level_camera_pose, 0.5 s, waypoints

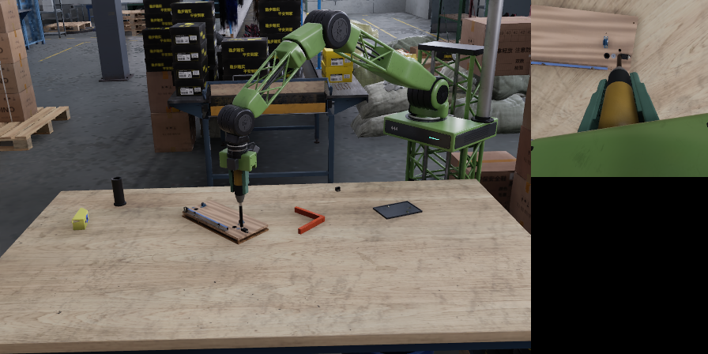R -107 685 1615, -1 100 -1, 89 0 -45, 34. Base. Camera 845, -1 37 93, 100 3 0
R473671654499600499589500455034 B500500500

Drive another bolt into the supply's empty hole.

R473672653499600499589500455024
